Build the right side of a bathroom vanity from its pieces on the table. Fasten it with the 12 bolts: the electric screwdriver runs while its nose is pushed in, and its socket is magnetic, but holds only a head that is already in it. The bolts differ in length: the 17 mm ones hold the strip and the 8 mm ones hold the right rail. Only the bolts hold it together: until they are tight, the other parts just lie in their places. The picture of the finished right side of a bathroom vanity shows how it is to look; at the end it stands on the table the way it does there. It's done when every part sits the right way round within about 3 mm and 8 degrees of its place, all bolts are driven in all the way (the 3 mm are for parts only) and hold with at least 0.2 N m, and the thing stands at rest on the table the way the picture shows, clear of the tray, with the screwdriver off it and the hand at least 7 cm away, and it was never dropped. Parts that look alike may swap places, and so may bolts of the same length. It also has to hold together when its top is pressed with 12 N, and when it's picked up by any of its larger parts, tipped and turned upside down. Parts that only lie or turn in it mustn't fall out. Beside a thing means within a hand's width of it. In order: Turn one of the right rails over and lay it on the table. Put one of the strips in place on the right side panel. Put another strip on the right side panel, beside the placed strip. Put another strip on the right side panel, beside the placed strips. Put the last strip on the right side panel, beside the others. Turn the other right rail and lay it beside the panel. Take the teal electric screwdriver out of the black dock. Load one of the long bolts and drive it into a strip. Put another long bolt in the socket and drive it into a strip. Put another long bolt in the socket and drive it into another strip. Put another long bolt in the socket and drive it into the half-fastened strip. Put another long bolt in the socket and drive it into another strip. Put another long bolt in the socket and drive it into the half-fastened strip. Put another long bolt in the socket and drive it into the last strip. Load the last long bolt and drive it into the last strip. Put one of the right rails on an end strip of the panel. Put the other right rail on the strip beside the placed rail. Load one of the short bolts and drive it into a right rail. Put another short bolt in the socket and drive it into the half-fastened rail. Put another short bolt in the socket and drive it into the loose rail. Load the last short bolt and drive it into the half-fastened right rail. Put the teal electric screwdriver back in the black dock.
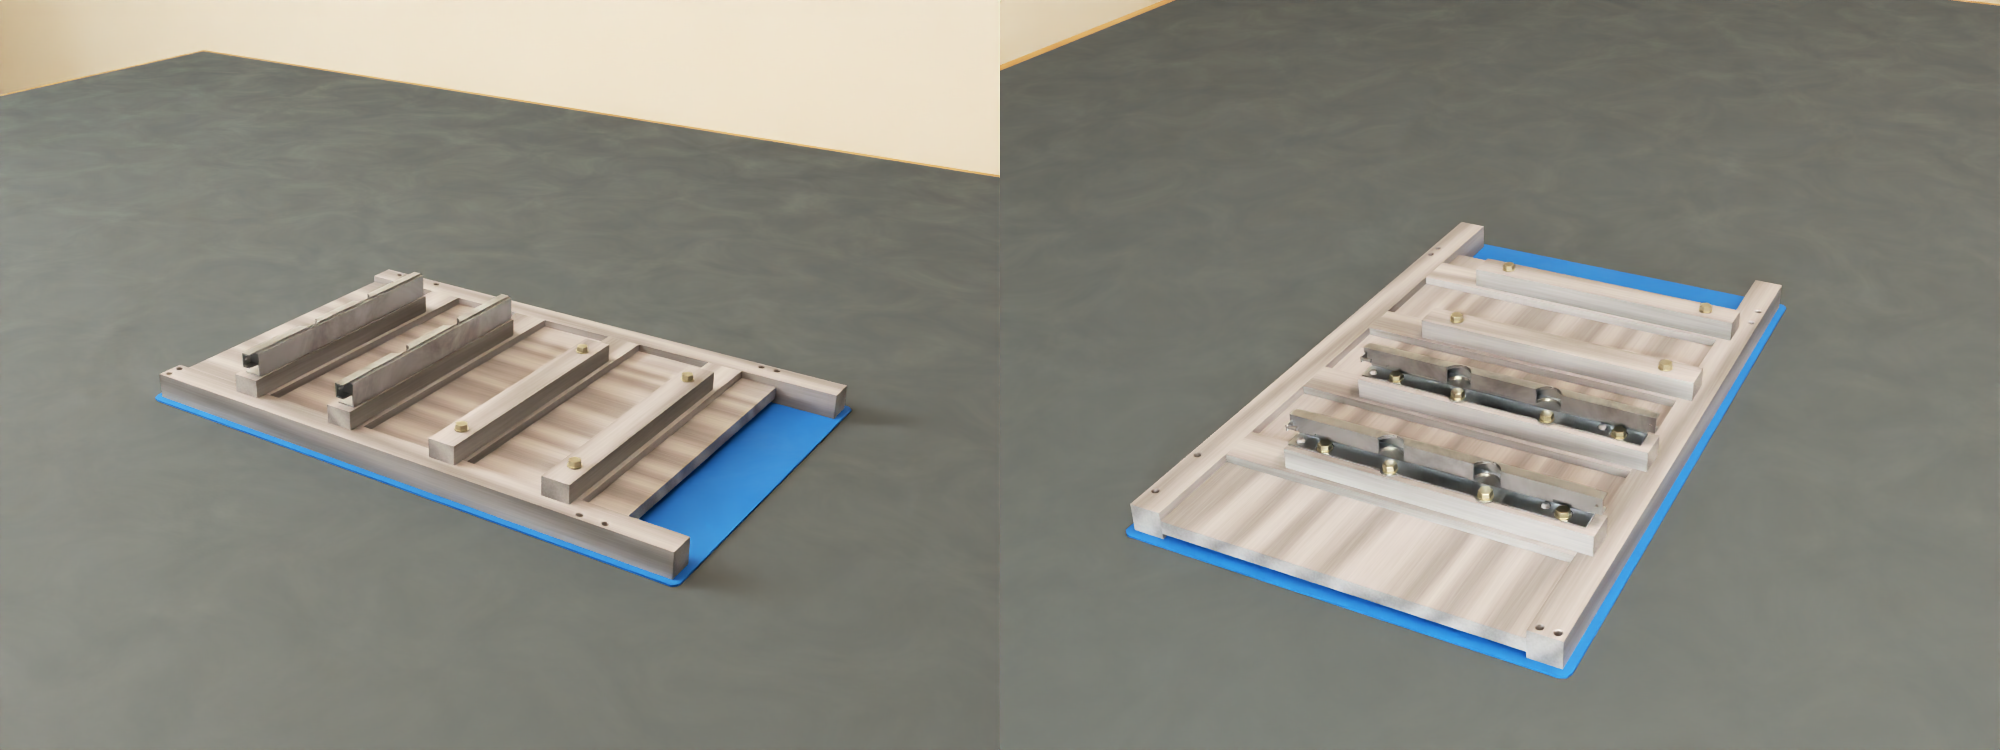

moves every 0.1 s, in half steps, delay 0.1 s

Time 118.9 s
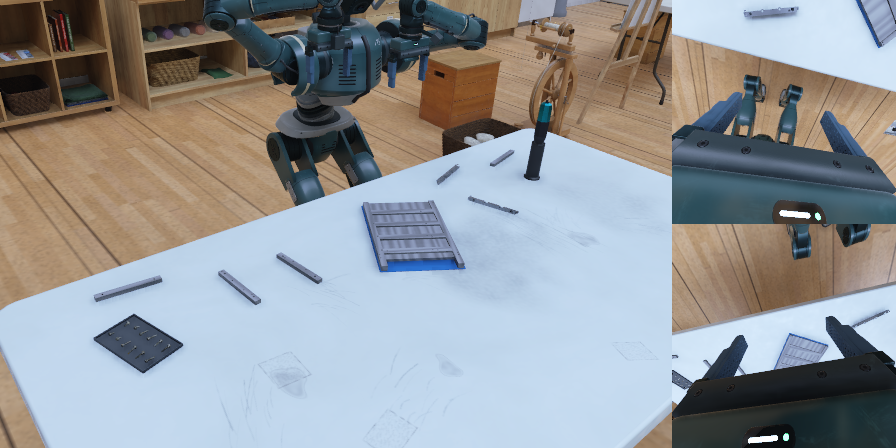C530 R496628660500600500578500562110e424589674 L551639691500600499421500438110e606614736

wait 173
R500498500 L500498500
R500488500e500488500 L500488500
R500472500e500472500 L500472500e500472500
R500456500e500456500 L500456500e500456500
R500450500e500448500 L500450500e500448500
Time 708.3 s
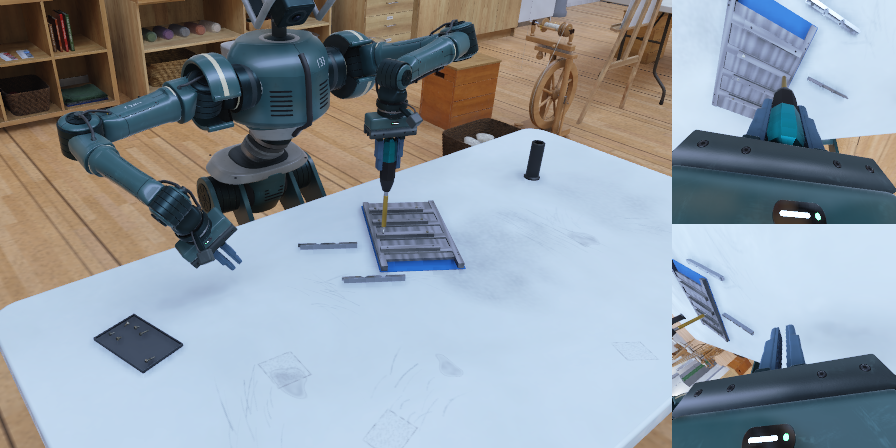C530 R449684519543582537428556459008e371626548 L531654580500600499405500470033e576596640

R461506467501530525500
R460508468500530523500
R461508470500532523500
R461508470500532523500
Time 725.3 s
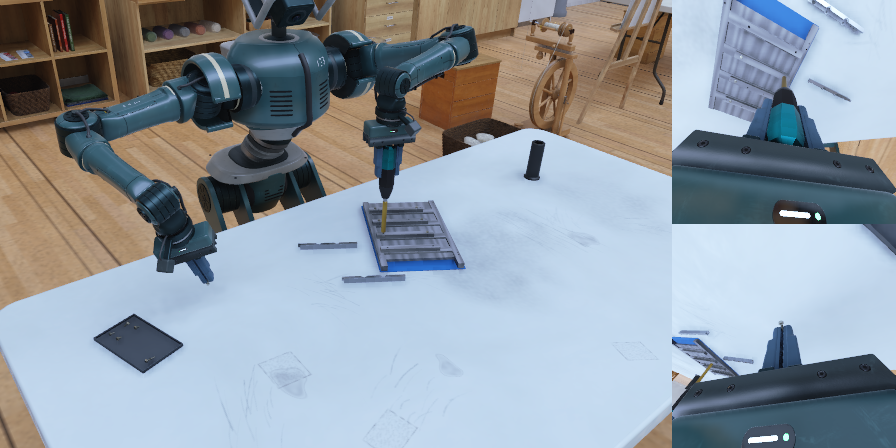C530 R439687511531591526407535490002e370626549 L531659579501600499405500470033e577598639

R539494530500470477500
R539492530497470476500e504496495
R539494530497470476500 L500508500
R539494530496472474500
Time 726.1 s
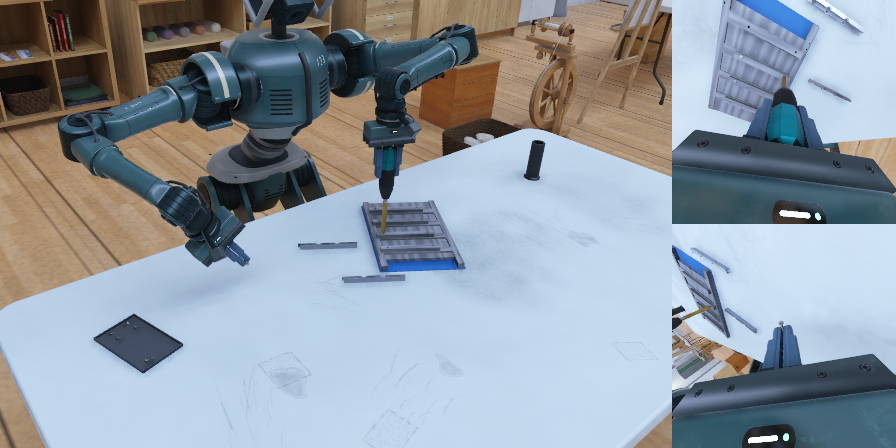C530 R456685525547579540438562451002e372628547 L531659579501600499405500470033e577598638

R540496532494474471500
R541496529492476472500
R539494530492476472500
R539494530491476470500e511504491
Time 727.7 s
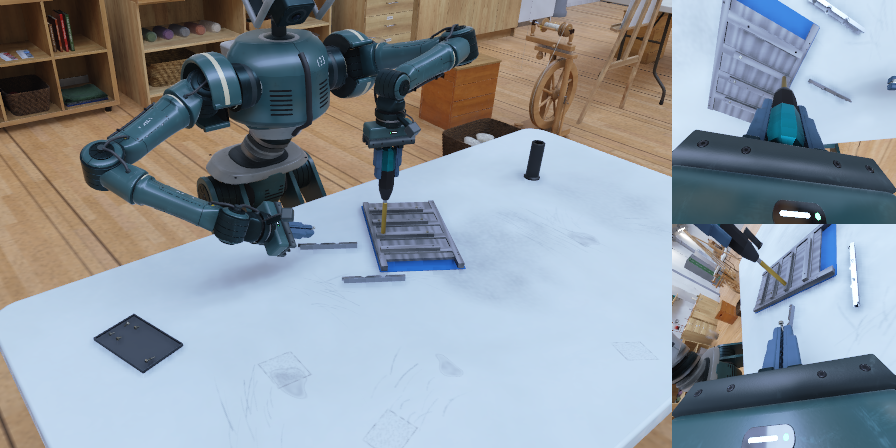C530 R489682551570539560539550423002e383640541 L531660580501600499405501470033e577599638

R537500531487488466500
R539502530487490466500 L500508500
R541500529485492467500
R538500528485492467500 L498508501
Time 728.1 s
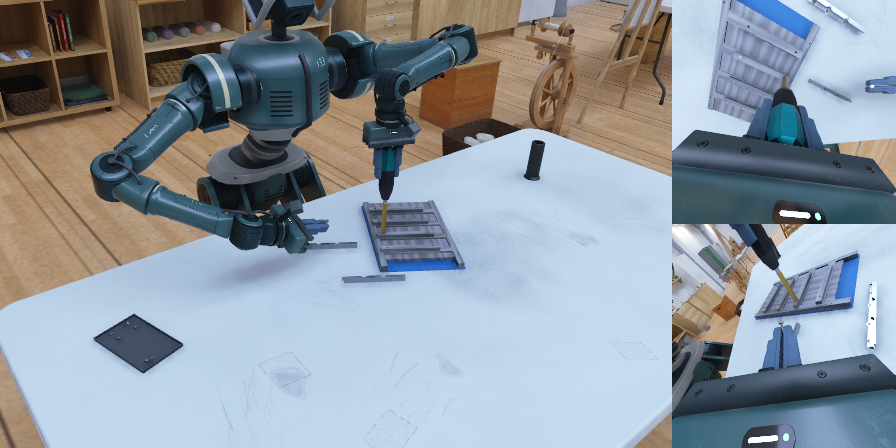C530 R498682557573527563556530423002e388647540 L531660579501600499405501470033e576598639

R535500528488494468500
R532502525489496470500
R524500521490496476500 L501508502
R515500514492498484500
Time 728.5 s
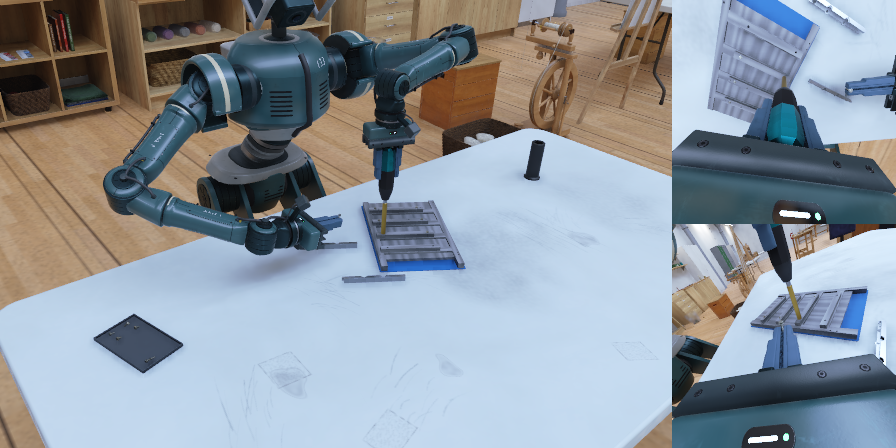C530 R505682563575516564564508424002e393655542 L531660580501600499405501470033e576598639

R510500508495498491500
R505502504498500497500
R503500501499500498500
R500500500
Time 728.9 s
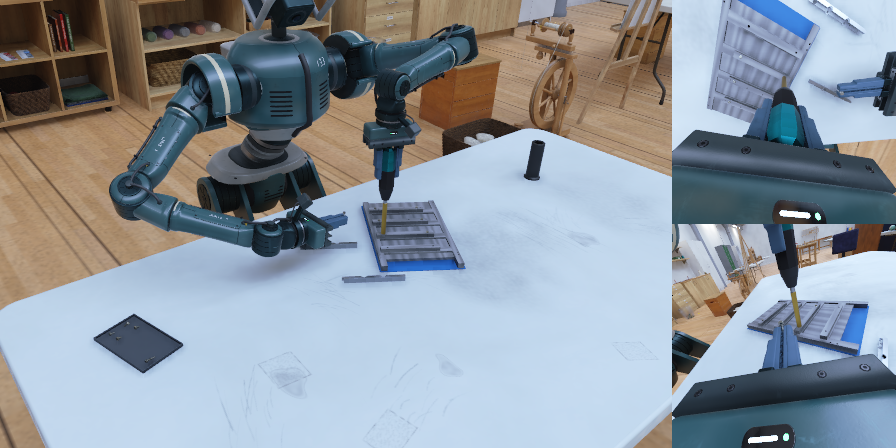C530 R508682565575512565565499424002e394658542 L531660580501600499405500470033e577598639

L498504501501498502500
L498500501501492502500
L498498501501492502500
L498498501
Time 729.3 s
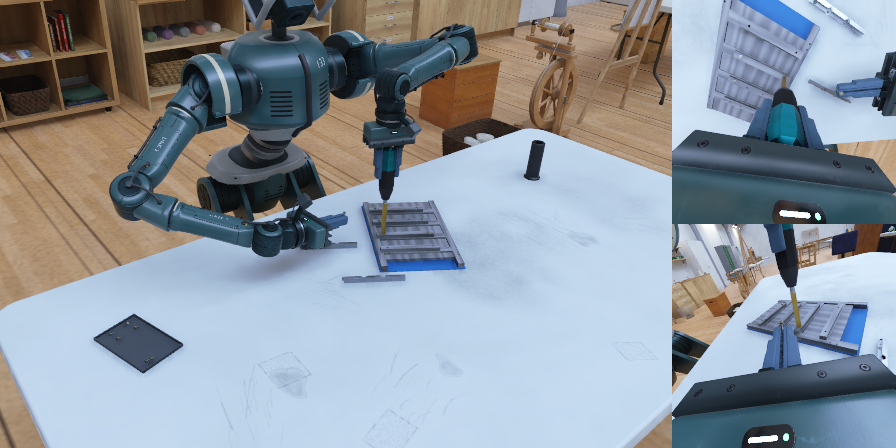C530 R508682565575512565565499424002e394658542 L531660580501600499405500467033e577598639

hold
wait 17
L500498500
L500496500
L500494500
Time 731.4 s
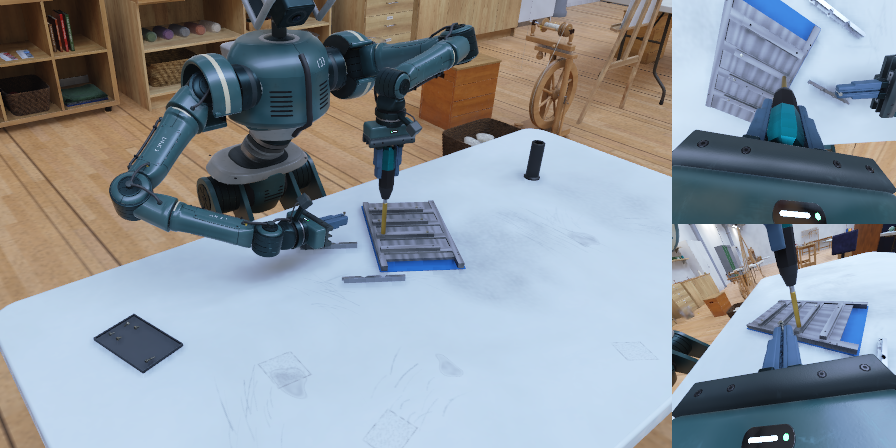C530 R508682565575512565565499424002e394658542 L531659579501600499406500466033e577598639

L500490500
L500486500
hold
L500494500
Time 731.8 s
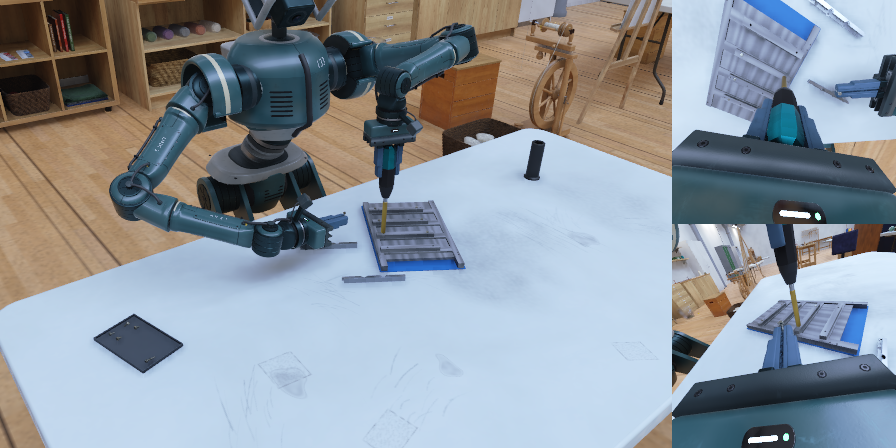C530 R508682565575512565565499424002e394658542 L531658580500600499406500466033e577598639

hold
hold
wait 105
L500490500
L499478498
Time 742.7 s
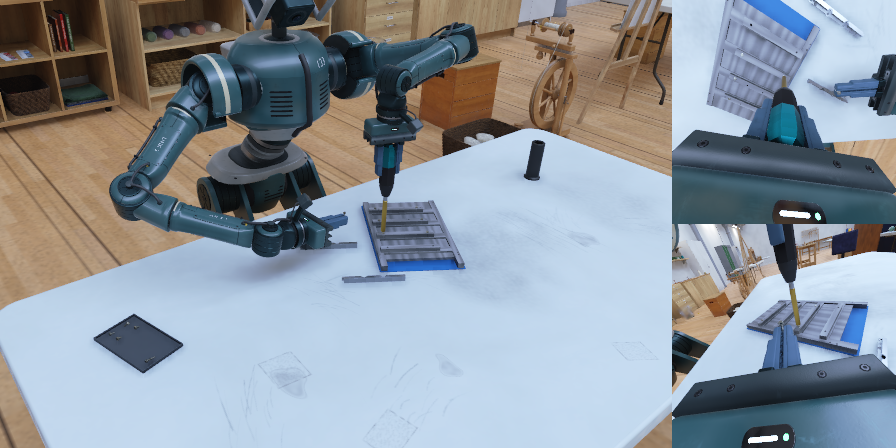C530 R508682565575512565565499424002e394658542 L531658580500600499406500466033e577597639

L495466496
L490458495
L474448483499502498500
L454436470499506498500
